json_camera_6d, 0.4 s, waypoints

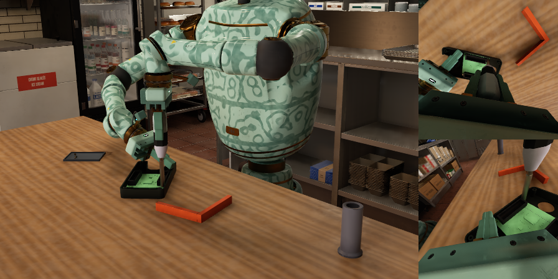R -109 67 1433, 75 55 -37, -57 24 -79, 0. L -122 -16 1300, 1 96 28, -8 28 -96, 33. Base. Camera 1266, -2 -96 -28
{"right": {"position": [-0.109, 0.067, 1.433], "rotation": [0.350, -0.797, -0.492, -0.567, 0.237, -0.789], "gripper": 0.000}, "left": {"position": [-0.122, -0.016, 1.300], "rotation": [0.997, 0.009, -0.082, -0.081, 0.277, -0.958], "gripper": 0.033}, "base": [0.000, 0.000, 0.000]}

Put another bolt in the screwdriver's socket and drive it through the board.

{"right": {"position": [-0.109, 0.072, 1.435], "rotation": [0.341, -0.798, -0.498, -0.575, 0.242, -0.782], "gripper": 0.000}, "left": {"position": [-0.122, -0.011, 1.301], "rotation": [0.996, 0.012, -0.089, -0.089, 0.278, -0.957], "gripper": 0.023}, "base": [0.000, 0.000, 0.000]}
